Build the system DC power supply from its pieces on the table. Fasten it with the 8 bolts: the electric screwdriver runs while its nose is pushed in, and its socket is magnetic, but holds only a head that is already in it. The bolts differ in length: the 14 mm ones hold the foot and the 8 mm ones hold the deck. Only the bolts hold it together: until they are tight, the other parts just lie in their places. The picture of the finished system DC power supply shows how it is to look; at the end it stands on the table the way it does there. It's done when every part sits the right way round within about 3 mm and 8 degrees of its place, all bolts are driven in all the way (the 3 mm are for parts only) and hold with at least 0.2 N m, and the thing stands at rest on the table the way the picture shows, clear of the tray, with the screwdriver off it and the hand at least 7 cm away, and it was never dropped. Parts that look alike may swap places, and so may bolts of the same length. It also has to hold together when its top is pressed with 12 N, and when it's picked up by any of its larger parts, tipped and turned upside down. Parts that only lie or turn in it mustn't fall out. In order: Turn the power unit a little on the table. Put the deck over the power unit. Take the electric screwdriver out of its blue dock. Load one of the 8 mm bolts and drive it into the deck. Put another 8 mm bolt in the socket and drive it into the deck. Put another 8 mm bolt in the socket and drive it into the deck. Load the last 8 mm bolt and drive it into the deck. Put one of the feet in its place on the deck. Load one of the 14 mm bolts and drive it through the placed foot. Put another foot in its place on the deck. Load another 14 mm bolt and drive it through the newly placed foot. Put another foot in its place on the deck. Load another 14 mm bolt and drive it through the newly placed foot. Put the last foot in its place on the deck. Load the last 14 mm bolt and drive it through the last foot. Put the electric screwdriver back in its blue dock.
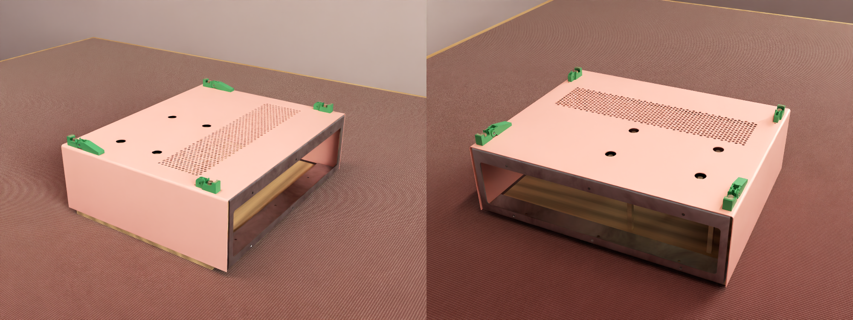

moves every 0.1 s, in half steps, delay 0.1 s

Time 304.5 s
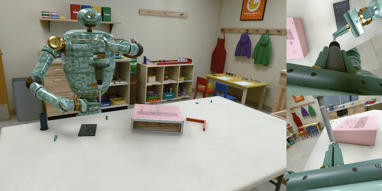C517 R436614561586509551551500414002e329587571 L436575563499600501404499528033e488533611

L500502503
hold
L498500501
hold
L500500503
hold
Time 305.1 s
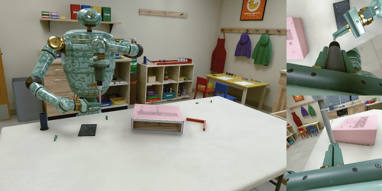C517 R435614561586509551551500414002e329587571 L436576563500600501404499528033e488533611

R501496502
hold
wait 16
L501498502
L501494502
L504494502
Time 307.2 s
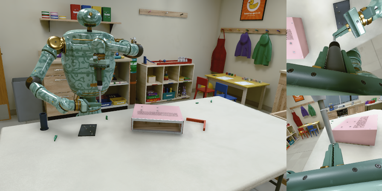C517 R436614561586509551551500414002e330587571 L436576563499600501404499528033e489533611

hold
L503502500
L502508499
L502510499
L503512500
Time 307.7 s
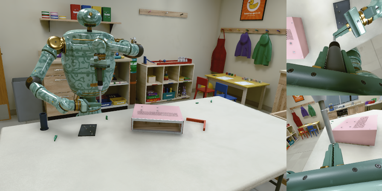C517 R436614561586509550551500414002e330587571 L436576563499600501404498528033e489534611

L501510502
hold
L501502502
L500500503
L500494503
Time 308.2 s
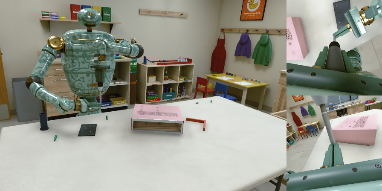C517 R436614561586509550551500414002e330587571 L436577563499600501404499528033e489534612

L500494503
R498498501 L498494501
L500496500
hold
hold
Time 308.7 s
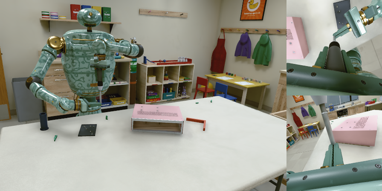C517 R436614561586509551551500414002e329587571 L436576563499600501404499528033e489534612

hold
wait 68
R498500501500500500514
R498500501500500500512
hold
R497498500
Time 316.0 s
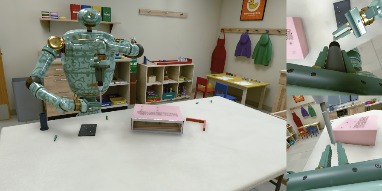C517 R435614561586508551551500414014e329587572 L437576563499600501404499528033e489533612

R494496499
R488496497
R483498493501500504500 L500496503
R481504491506502515500 L504496505
R483510490512504526500 L510494507
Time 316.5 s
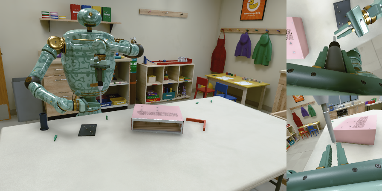C517 R433614560586510550551502414014e327585571 L437576563499600501404499528033e490533612

R487516492518508539500 L525494511
R491520494522510548500 L542496517
R493522497526516556500 L560502525e550512531
R495524496525520558503 L573506529
R492524496525524558500 L584508530
